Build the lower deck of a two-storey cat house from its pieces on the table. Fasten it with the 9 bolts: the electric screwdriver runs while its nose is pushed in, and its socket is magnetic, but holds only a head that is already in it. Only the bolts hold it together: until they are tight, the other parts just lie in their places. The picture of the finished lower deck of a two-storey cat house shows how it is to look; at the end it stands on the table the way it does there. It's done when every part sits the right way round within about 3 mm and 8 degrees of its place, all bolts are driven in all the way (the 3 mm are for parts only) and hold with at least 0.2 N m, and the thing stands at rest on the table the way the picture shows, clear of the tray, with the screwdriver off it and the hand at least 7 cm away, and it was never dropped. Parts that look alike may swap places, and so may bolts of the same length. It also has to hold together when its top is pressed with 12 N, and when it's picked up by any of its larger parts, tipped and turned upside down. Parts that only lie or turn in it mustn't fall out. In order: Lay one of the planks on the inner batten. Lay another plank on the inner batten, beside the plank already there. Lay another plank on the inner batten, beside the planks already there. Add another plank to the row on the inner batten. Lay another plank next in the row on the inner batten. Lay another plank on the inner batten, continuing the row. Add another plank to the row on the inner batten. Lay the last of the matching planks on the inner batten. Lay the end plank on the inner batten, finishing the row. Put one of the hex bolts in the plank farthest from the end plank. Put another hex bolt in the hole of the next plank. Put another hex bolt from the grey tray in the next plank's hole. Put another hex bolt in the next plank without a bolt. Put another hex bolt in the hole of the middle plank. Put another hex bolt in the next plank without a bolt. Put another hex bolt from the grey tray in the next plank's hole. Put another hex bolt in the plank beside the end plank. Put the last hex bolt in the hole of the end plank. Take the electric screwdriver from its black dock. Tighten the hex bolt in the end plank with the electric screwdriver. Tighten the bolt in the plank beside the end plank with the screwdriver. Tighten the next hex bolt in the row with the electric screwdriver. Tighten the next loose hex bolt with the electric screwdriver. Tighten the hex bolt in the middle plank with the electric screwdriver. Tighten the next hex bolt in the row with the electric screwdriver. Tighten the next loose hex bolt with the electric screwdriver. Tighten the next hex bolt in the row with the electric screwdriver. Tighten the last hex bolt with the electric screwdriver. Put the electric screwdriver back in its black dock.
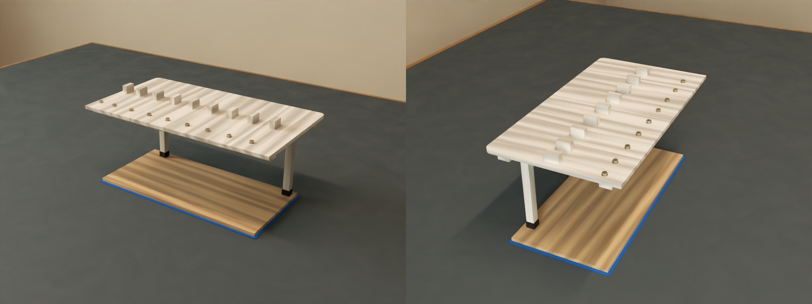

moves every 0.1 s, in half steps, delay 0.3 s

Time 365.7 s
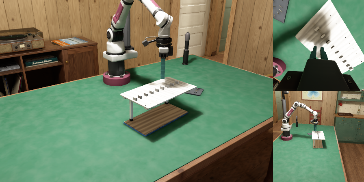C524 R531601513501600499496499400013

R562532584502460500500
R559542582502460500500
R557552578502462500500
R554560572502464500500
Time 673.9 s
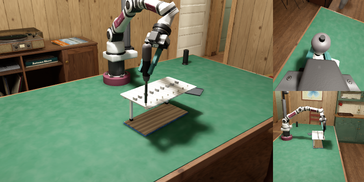C524 R507574455464577448418500557029

R500506500
R500508502
R500510502
R498510500
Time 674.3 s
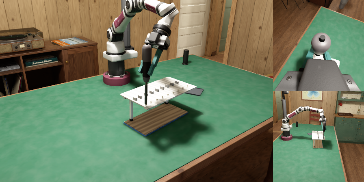C524 R507575454464577447418500557029

R498508500
hold
hold
R500506500
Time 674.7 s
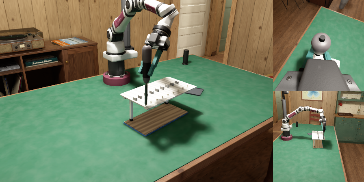C524 R507576455464577447418500557029

hold
hold
R498508500
hold
hold
